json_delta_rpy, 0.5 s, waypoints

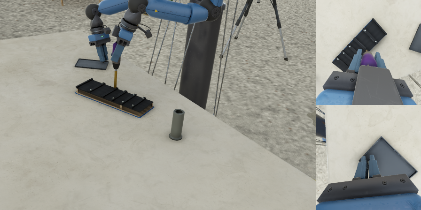R 331 -194 28, -8 33 -94, 97 23 0, 11. L 460 105 172, 29 -18 -94, -54 -84 -1, 37. Base. Camera 1222 1280 735, -57 -67 -48, -79 61 9

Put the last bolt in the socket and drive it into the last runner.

{"right": {"position": {"x": -0.2, "y": 0.1, "z": -9.1}, "rotation": {"roll": 0.0, "pitch": 0.1, "yaw": 0.0}, "grip": 0.07}, "left": {"position": {"x": 0.0, "y": 1.1, "z": -9.7}, "rotation": {"roll": -0.1, "pitch": 0.0, "yaw": -0.3}, "grip": 0.29}, "base": {"forward": 0.0, "left": 0.2, "turn_left": 0.0}}
